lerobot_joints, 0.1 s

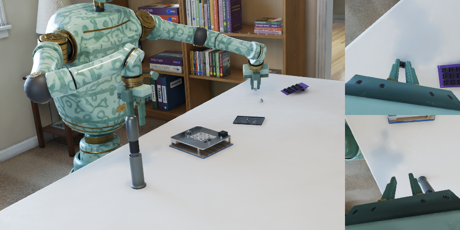R joints 85 53 -70 118 128 -124 17, 451 -237 923, -1 0 -100, 100 -2 -1, 33. L joints 52 66 -48 76 93 -120 -13, 435 608 796, -24 38 -89, 85 53 0, 17. Torso joints 255. Base. Camera 1481 -1357 1476, -58 74 -34, 80 59 -8
{"right_j1.pos": 85.0, "right_j2.pos": 53.3, "right_j3.pos": -70.5, "right_j4.pos": 117.6, "right_j5.pos": 127.9, "right_j6.pos": -124.3, "right_j7.pos": 16.5, "right_grip.pos": 30, "left_j1.pos": 52.1, "left_j2.pos": 66.2, "left_j3.pos": -48.4, "left_j4.pos": 75.6, "left_j5.pos": 92.9, "left_j6.pos": -119.7, "left_j7.pos": -13.1, "left_grip.pos": 15, "t1.pos": 255.3, "forward.pos": 0.0, "left.pos": 0.0, "turn_left.pos": 0.0}

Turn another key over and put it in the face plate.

{"right_j1.pos": 84.9, "right_j2.pos": 53.3, "right_j3.pos": -70.5, "right_j4.pos": 117.6, "right_j5.pos": 127.9, "right_j6.pos": -124.3, "right_j7.pos": 16.5, "right_grip.pos": 30, "left_j1.pos": 53.1, "left_j2.pos": 66.2, "left_j3.pos": -48.6, "left_j4.pos": 83.3, "left_j5.pos": 97.9, "left_j6.pos": -124.1, "left_j7.pos": -11.8, "left_grip.pos": 12, "t1.pos": 255.3, "forward.pos": 0.1, "left.pos": 0.0, "turn_left.pos": 0.0}
